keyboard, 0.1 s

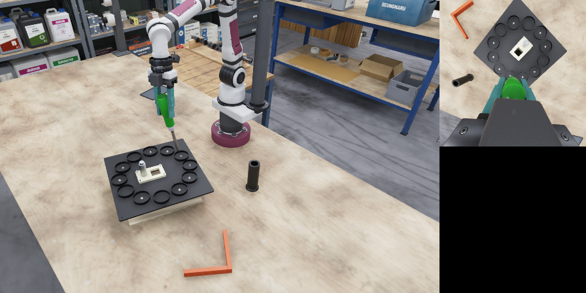R -168 525 856, 0 99 -14, -88 6 46, 34. Camera 810, 0 61 79, 100 -1 0

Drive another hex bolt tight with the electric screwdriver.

> d2 f5 s3 q1 x10
